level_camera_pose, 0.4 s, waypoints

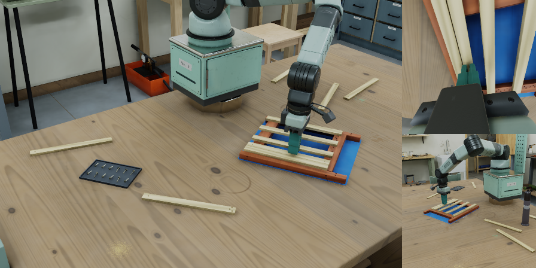R 269 732 1179, -2 100 0, 42 1 91, 5. Camera 778, 0 50 87, 100 0 0
R567683545498600500542501591005

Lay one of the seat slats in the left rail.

R581684539500600500542500591007
